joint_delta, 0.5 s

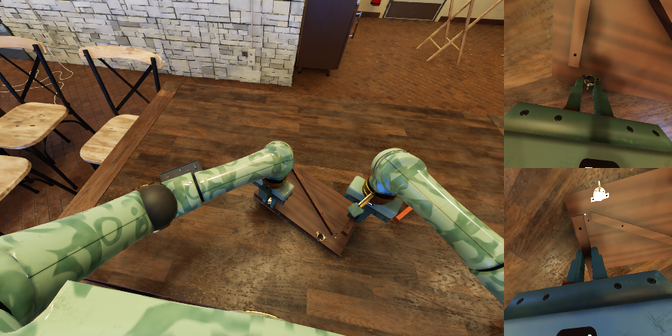R joints 35 38 -44 105 91 -125 120, 421 -231 854, -1 0 -100, 52 85 0, 13. L joints 49 3 -64 70 76 -112 -119, 455 9 801, -1 2 -100, -52 -85 -1, 20. Torso joints 367. Base. Camera 129 12 1396, 60 10 -79, 16 -99 0

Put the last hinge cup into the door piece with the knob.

R500500500500500500500487 L516508507542551438551501
